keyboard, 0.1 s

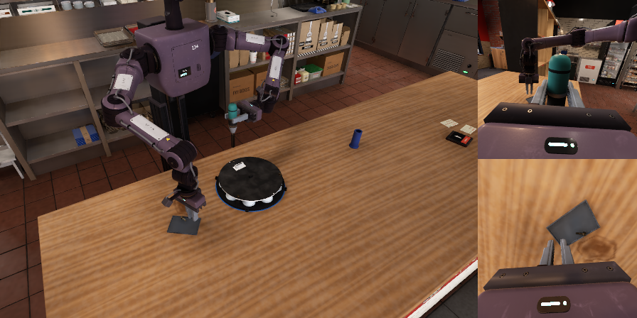R -166 856 704, 3 100 -1, -80 3 60, 13. L -29 643 1035, -76 -5 -65, -65 0 76, 36. Base. Camera 928, 0 64 77, 100 0 0

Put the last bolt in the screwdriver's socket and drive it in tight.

R> a2 f1 w1 e4 L> x35
